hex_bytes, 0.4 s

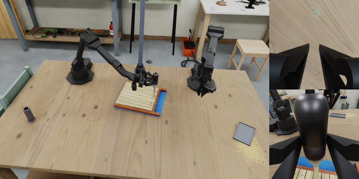R 133 834 1022, 97 24 -9, -9 0 -100, 36. L 398 853 907, 0 100 -2, 62 -1 -79, 17. Camera 1005, 0 66 75, 100 0 0

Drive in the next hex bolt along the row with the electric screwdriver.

89C80C7DC80D82381A848800800800800800800C01
